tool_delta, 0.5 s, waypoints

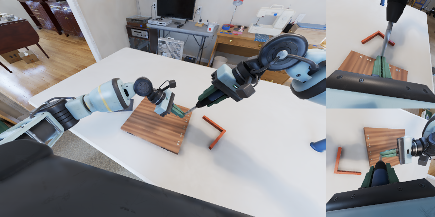R 155 284 276, -48 87 13, -84 -50 22, 32. L 83 394 294, 77 61 -19, -25 0 -97, 2. Base. Head 14 50. Camera 1269, 0 77 64, 100 0 0

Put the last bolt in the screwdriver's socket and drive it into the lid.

R499501507500500500468 L501500500500500500498 B500500500 E500500
